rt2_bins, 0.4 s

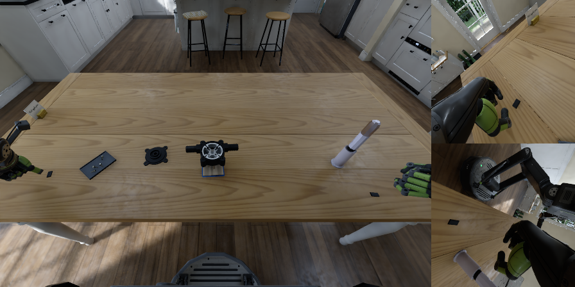R 360 -532 149, 72 44 -54, -65 70 -30, 10, tips 18 29 106, 18 65 108, 6 43 74, -10 41 66, -21 39 59. L 423 647 53, 10 -13 -99, -21 -97 11, 10, tips 17 -29 107, 18 -65 108, 7 -43 74, -10 -41 66, -22 -39 59. Base. Head 0 50. Camera 98 0 599, 64 0 -77, 0 -100 0

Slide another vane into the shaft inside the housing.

0 128 128 128 128 128 128 228 128 128 128 128 128 128 128 128 128 128 128 128 128 128 128 130 127 124 135 108 178 228 128 128 128 128 128 128 128 128 128 128 128 128 128 128 128 128 128 128 128 128
